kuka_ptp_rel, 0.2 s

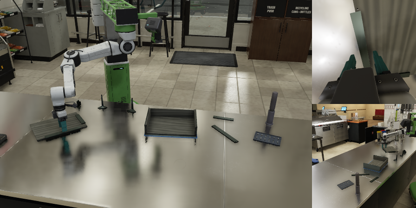R joints 91 83 -106 86 84 -73 74, 668 -488 47, 1 0 -100, -97 -23 0, 52. Torso joints 380. Base. Camera 2275 -426 965, -85 28 -45, 32 95 -1

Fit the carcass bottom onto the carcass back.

PTP_REL {A1 -0.31, A2 -1.18, A3 -0.48, A4 -0.99, A5 -0.91, A6 0.64, A7 -0.29}
GRIP(42.3)
